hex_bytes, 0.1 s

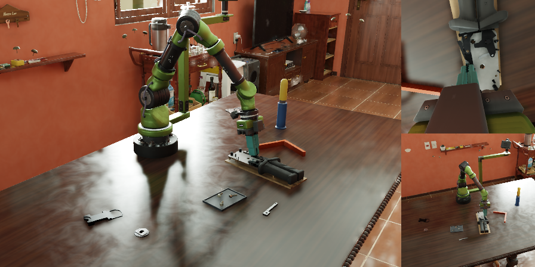R 198 621 1436, 15 97 -18, -72 -1 -70, 5. Camera 658, 0 36 93, 100 -1 0

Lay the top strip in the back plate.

800800800800800800C91
